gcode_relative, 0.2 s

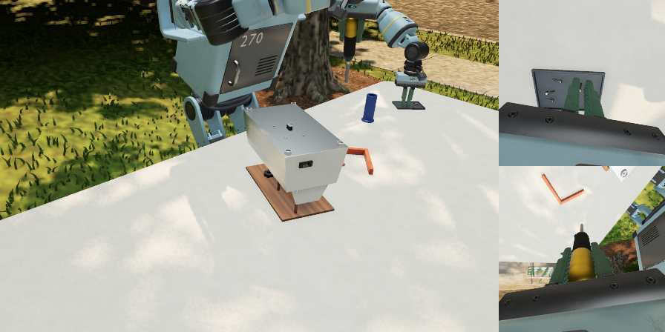R 476 -53 396, -25 44 -86, -87 -49 0, 31. L 362 581 20, 3 -5 -100, -78 -62 0, 9. Base. Camera 1072 -947 620, -63 59 -51, 67 74 1

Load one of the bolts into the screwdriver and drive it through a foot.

T1 G91 G1 X0.0 Y0.0 Z0.0 A0.0 B0.0 C0.0 S0.1
T2 G91 G1 X0.8 Y-0.5 Z-1.9 A0.0 B0.0 C0.0 S9.6
